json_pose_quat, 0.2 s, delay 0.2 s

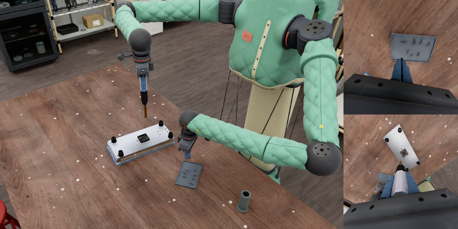R 705 -127 376, 0 0 -100, -50 -87 0, 29. L 632 95 80, 0 0 -100, 89 46 0, 2. Base. Camera 1261 790 1061, -48 -62 -62, -79 61 0
{"right": {"position": [0.705, -0.127, 0.376], "rotation": [0.001, -0.966, 0.258, 0.000], "gripper": 0.029}, "left": {"position": [0.632, 0.095, 0.080], "rotation": [0.002, 0.521, 0.854, 0.001], "gripper": 0.002}, "base": [0.000, 0.000, 0.000]}

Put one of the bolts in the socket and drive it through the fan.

{"right": {"position": [0.705, -0.127, 0.377], "gripper": 0.019}, "left": {"position": [0.632, 0.094, 0.097], "rotation": [-0.002, 0.520, 0.854, 0.001], "gripper": 0.000}}
